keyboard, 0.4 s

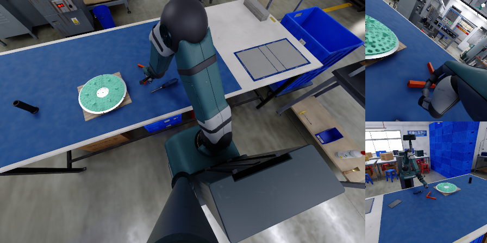R -224 646 541, -18 98 3, -46 -11 88, 0, tips 18 41 106, 19 53 107, 7 45 63. Base. Camera 710, 0 93 36, 100 0 0

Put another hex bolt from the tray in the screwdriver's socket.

> a18 f36 s19 q2
